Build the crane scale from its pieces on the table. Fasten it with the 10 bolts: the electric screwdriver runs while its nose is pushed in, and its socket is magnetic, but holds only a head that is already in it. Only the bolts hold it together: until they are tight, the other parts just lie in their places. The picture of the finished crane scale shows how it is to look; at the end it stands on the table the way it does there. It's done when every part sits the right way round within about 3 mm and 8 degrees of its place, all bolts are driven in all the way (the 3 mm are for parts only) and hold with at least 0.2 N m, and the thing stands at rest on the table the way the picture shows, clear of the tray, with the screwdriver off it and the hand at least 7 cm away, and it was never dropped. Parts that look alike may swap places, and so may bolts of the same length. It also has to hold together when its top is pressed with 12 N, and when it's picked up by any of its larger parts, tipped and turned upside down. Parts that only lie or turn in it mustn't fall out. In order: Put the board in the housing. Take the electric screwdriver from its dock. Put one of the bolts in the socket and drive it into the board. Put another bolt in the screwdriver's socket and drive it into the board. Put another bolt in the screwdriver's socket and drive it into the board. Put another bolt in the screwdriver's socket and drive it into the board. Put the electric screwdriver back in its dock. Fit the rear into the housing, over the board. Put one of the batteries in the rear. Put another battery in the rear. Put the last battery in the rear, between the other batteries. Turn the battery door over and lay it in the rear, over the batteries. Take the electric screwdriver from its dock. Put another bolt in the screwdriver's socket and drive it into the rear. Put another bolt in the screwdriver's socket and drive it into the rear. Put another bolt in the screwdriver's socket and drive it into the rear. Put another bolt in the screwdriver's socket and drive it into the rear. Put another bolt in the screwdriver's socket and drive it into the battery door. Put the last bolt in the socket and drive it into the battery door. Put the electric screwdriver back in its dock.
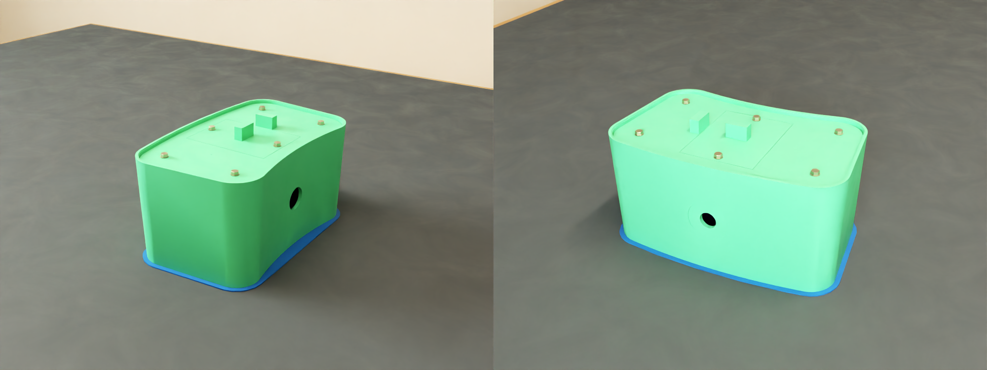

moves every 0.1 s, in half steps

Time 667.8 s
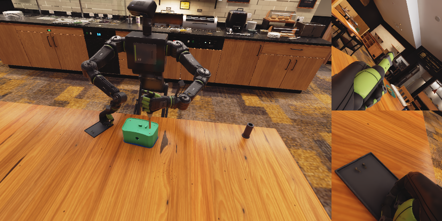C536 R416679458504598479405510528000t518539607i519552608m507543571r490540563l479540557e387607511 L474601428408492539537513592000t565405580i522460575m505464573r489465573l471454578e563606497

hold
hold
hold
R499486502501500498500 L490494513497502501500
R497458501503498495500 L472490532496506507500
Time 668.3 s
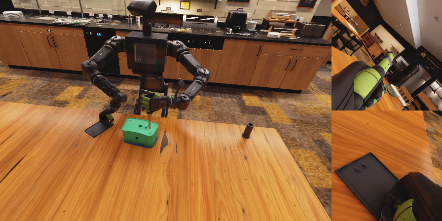C536 R416679459504598479405510528000t518539607i519552608m507543571r490540563l479540557e387607511 L473601428408492539538514591000t565405580i522460575m505464573r489465573l471454578e563606497

R491438499510488483500 L453486551493508512500
R485438498523474465500 L440486567491512515500
R483450497529464455500 L434486572490514517500
R484462495525460450500 L431486573489514519500
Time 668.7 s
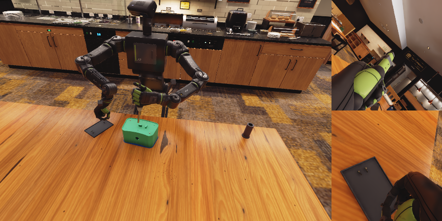C536 R415667458524597493405525517000t518539607i519552608m507543571r490540563l479540557e377600514 L463599440413485546543522588000t565405580i522460575m505464573r489465573l471454578e560613498

R484472495517456447500 L433486574489514519500
R485480498504454446500 L435484578489514519500
R486486501492454447500e449510542 L435480578489514519500
R486488501483456446500 L437480574491514520500
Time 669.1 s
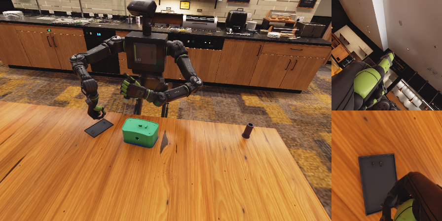C536 R413661458561577517424564486000t518539607i519552608m507543571r490540563l479540557e367601522 L447595458422475558547538580000t565405580i522460575m505464573r489465573l471454578e552622499

R487490502479456446500 L437482572491514520500
R488492500475458448500 L437482572489514519500
R489494498471460448500 L441484568490514517500
R491496499469462447500 L452486558492510514500
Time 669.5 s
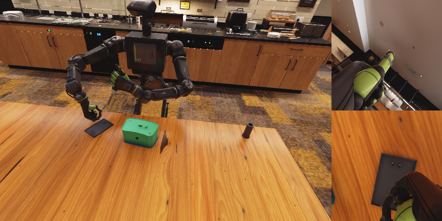C536 R411659458579555527458581458000t518539606i519552608m507543571r490540563l479540557e360608531 L435592472432470566549549572000t565405580i522460575m505464573r489465573l471454578e539629499

R490496501465464449500 L468488542494508510500
R493496500462464450500 L488492521
R494496499459466452500
R496496500455472455500 L504498500
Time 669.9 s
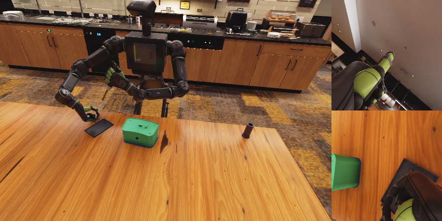C536 R408657458587528540510569429000t518539606i519552608m507543571r490540563l479540557e363617532 L429590479437467570549554569000t565405580i522460575m505464573r489465573l471454578e534631499

R494494503448478458500
R494492506440488464500
R493492508437500470500e503536527
R493492508435508473500
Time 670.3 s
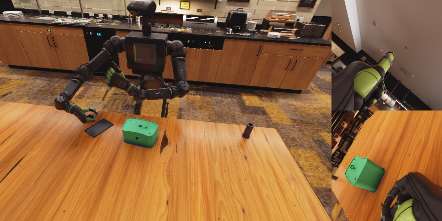C536 R407656458589521540532533411000t518539606i519552608m507543571r490540563l479540557e366626535 L429591479437467570549554569000t565405580i522460575m505464573r489465573l471454578e534631499

R494492506447510480500
R500496504473506491500
hold
L503496502
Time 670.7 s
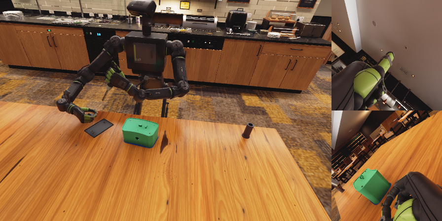C536 R406655458594521528529501404000t518539606i519552608m507543571r490540563l479540557e366631540 L429591479437468570549554569000t565405580i522460575m505464573r489465573l471454578e534631500

hold
hold
hold
Ri500499500
hold
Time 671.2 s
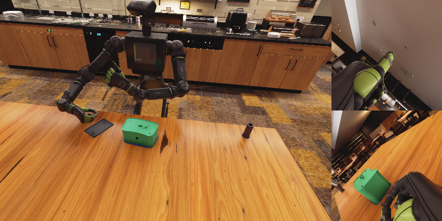C536 R406656458594521528529501404000t518539606i519552608m507543571r490540563l479540557e366631540 L429591479437467570549554569000t565405580i522460575m505464573r489465573l471454578e534631500

hold
hold
Ri500498499
hold
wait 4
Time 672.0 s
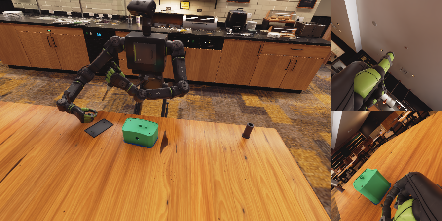C536 R406656458594521528529501404000t518539606i519552608m507543571r490540563l479540557e366631540 L429591479437467570549554569000t565405580i522460575m505464573r489465573l471454578e534631500

R503492502499502502500t500503498i501497498
R510478503494508510500t500506496i501494496m500501498r500501498l500500499
R517464507490514517500t501510494i502491494m500500497r500500497l500500498
R522456511488516521500m500500497
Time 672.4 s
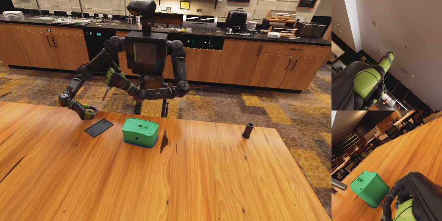C536 R408652458593529522523499403000t517540606i519552608m507544569r490541561l479540556e362630546 L429591479437467570549554569000t565405580i522460575m505464573r489465573l471454578e534631500

R522456511486516520500m500500497r500500497l501501498
R522456511486516520500m500500497l501501498
R522456511488518521500m500500497r500501497l500501498
R522456511488516521500m500500497l500500498e466460526
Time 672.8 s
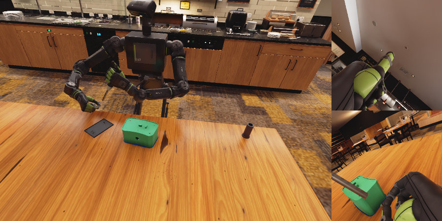C536 R412643460589545507511492401000t517540606i519552608m507544565r491541558l479541553e353625555 L429591479437467570549554569000t565405580i522460575m505464573r489465573l471454578e534631500

R518462508490514517500m500501498r499501498l500501498
R511478504r499501499
R505492503m500501499l500501499
R502498501498500499500r500502499
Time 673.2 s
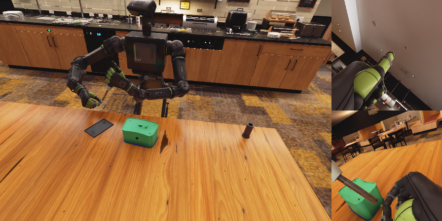C536 R414639460586551499506488401000t517540606i519552608m507545563r490542556l479542551e350620557 L429591479437467570549554569000t565405580i522460575m505464573r489465573l471454578e534631500

Rt501509495
hold
R502496504
hold
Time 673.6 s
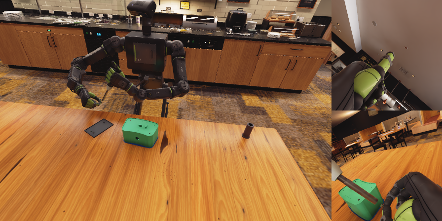C536 R414639460586551499506487401000t517540606i519552608m507545563r490543556l478542551e350620558 L429591479437467570549554569000t565405580i522460575m505464573r489465573l471454578e534631500

hold
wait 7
Ri502490494
hold
hold
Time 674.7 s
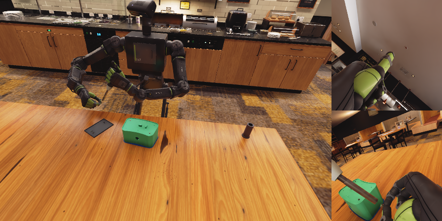C536 R414639460586551499506488401000t517540606i519551608m507545563r490543556l478542551e350620558 L429591479437467570549554569000t565405580i522460575m505464573r489465573l471454578e534631500

R503496502502500501500
R508492502511504497500i502491493
R512486503519506495500
R511486502514504496500
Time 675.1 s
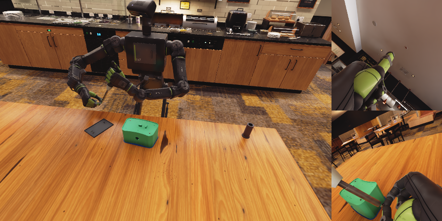C536 R415638460587549501503495400000t517539606i519551608m507545563r490543556l478542551e349618557 L429591479437467570549554569000t565405580i522460575m505464573r489465573l471454578e534631500

R508488502
R504492505
R500492504t502509495
R498494503499498497500
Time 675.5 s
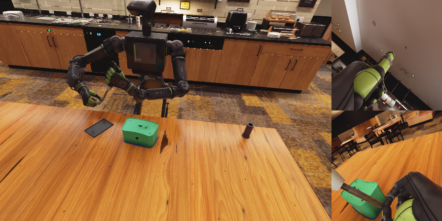C536 R415636461587549501503497400000t517540606i519551608m507545563r490543556l478542551e349617557 L429590479437468570549554569000t565405580i522460575m505464573r489465573l471454578e534631500

R498496503498496492500
R502498501495494485500
R504498500491492481500
R505498499490492478500
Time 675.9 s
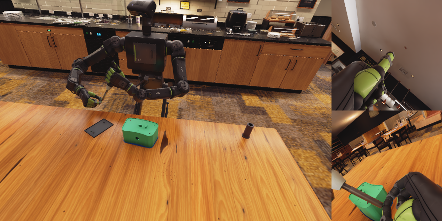C536 R415636461592540503507493400000t517539606i519551608m507545563r490543556l478542551e351623557 L429590479437467571549554569000t565405580i522460575m505464573r489465573l471454578e534631500

R504498500490492478500
R503498502493496484500
hold
hold
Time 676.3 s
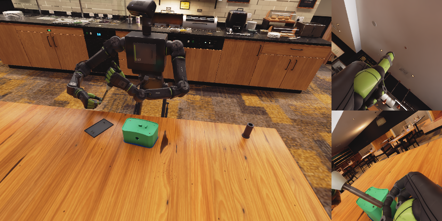C536 R416636461596529505509487401000t517539606i519551608m507545563r490543556l478542551e355629557 L429590479437467571549554569000t565405580i522460575m505464573r489465573l471454578e534631500

hold
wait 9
Rt501507497i502492495
R503498502t501505498i501494496
R502500501t501504498i501495496
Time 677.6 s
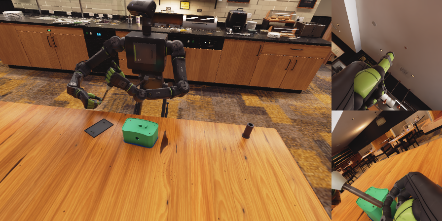C536 R416636461596529505509487401000t517539606i519551609m507545563r490543556l478542551e355629557 L429590479437468571549554569000t565405580i522460575m505464573r489465573l471454578e534631500

R500502500t501503498
R498508499t501502499i501496497m500500501r500499501l500499501
R494514499m500499503r500499502l500499502
R494514499i501497498r500499503l501499503
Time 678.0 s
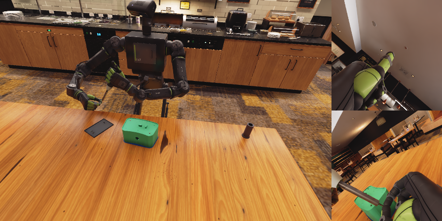C536 R415638460596529505509487401000t518539606i520550607m507544565r490542557l478541552e356630556 L429591479437467570549554569000t565405580i522460575m505464573r489465573l471454578e534631500

Rm499499503r500499503
Rm499500503l501499502
Ri500499499r500499502
Rm500500502l500500501
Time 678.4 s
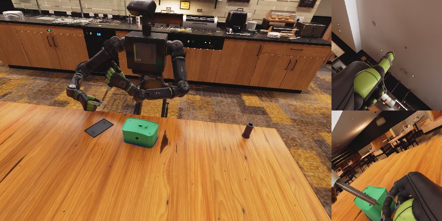C536 R415639460596529505509487401000t518540606i520550607m506544568r490541560l479540555e356630556 L429591479437467570549554569000t565405580i522460575m505464573r489465573l471454578e534631500

Rl500500501
Ri500499500m500500501r500500501l500500501
Rm500500501
Rl500500501
Rm500500501r500500501
Rt500502499
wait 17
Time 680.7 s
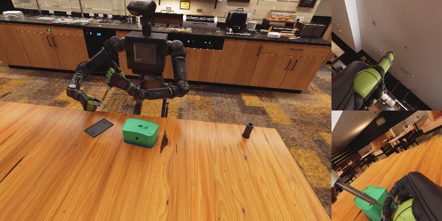C536 R415639460596529505509487401000t518540606i520550607m506543569r490541562l479540556e356630556 L429591479437467570549554569000t565405580i522460575m505464573r489465573l471454578e534631500

hold
hold
hold
hold
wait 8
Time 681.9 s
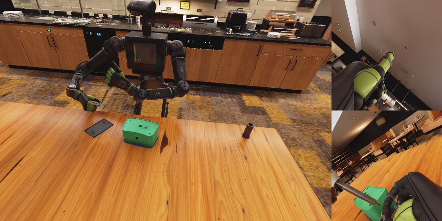C536 R415639460596529505509487401000t518540606i520550607m506543569r490541562l479540556e356630556 L429591479437467570549554569000t565405580i522460575m505464573r489465573l471454578e534631500

hold
hold
hold
hold
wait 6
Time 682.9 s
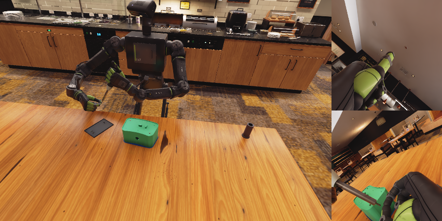C536 R415639460596529505509487401000t518540606i520550607m506543569r490541562l479540556e356630556 L429591479437467570549554569000t565405580i522460575m505464573r489465573l471454578e534631500

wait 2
R503498502501498503500
R522498506504500509500 L515490498498498499500
R548496512510502518500e479464492 L537482489501494494500
R570494516517502526500 L560488473504490489500
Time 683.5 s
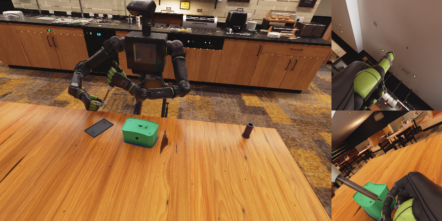C536 R419639461593535506510492401000t518540606i520550607m506543569r490541562l479540556e354626555 L432589478435468569549552570000t565405580i522460575m505464573r489465573l471454578e538630499

R577496515518502532500 L577502457507488483500
R580496515518502532500 L582510448509486480500
R579496516518502532500 L579512449509484477500r500499496
R580496517518500532500 L577512448509484477500
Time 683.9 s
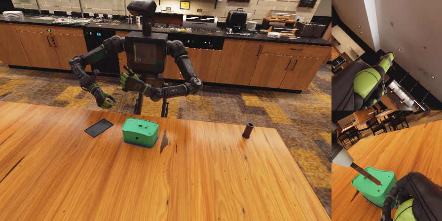C536 R436640464583555512509508401000t518540606i520550607m506543569r490541562l479540556e352614546 L449592466423474559547539579000t565405580i522460575m505464573r489466573l471454578e556623501

R581498516518502532500 L579512449511484478500
R583498512518502532500 L580512447511484478500
R581496513518502532500 L578514446509486477500
R572500512517502531500 L577514445509486477500
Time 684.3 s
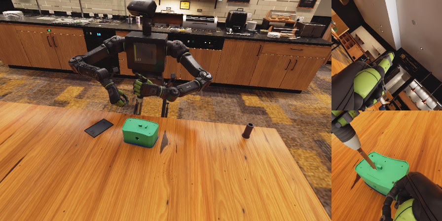C536 R454640468568571521504524403000t518540606i520550607m506543569r490541562l479540556e361609530 L466596454414483547543525587000t565405580i522461575m505464573r489466573l471454578e570613505

R558508511514502527500 L577514445509484477500
R534508509509502519500 L559524458506488482500
R513502505 L534538478503492490500
R500500504 L511534493501496494500
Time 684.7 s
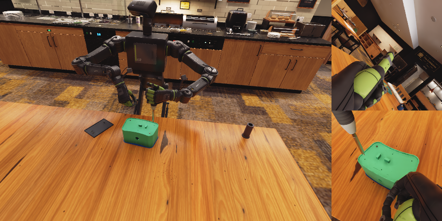C536 R462642469557578525499531405000t518540606i520550607m506543569r490541562l479540556e369606521 L478601444408491539537515591000t565405580i522461575m505464573r489466573l471454578e577608507

hold
L498498503
hold
hold
hold
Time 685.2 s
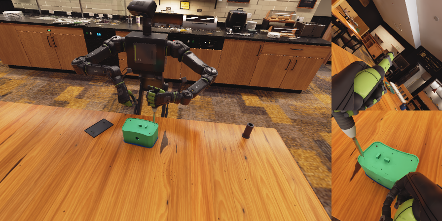C536 R462642469557578525499531405000t518540606i520550607m506543569r490541562l479540556e369606521 L479604443408492538537514592000t565405580i522461575m505464573r489466573l471454578e577608508

hold
hold
hold
hold
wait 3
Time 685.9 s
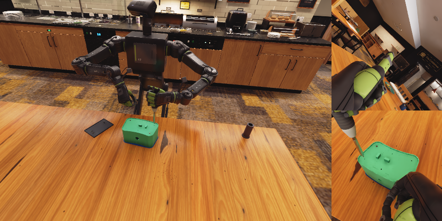C536 R462642469557578525499531405000t518540606i520550607m506543569r490541562l479540556e369606521 L479604443408492538537514592000t565405580i522461575m505464573r489466573l471454578e577608508

hold
hold
hold
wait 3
L498500503
